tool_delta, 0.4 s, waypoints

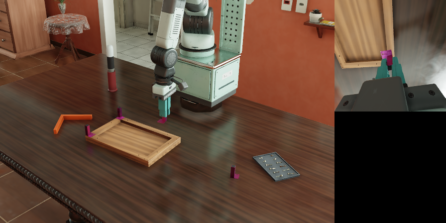R -14 698 1357, 0 100 0, 48 0 88, 12. Camera 815, 0 46 89, 100 0 0

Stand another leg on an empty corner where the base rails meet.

R452495530500500513488
